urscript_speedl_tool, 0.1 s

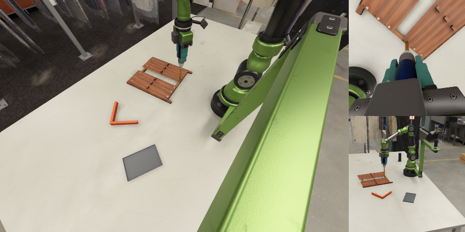R 35 366 533, 0 100 -1, -40 1 92, 34. Camera 528, 0 88 48, 100 0 0

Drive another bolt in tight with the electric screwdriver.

speedl(in_tool([0.000, -0.001, -0.011, 0.00, 0.00, 0.00]), a=5)
rq_move(252)
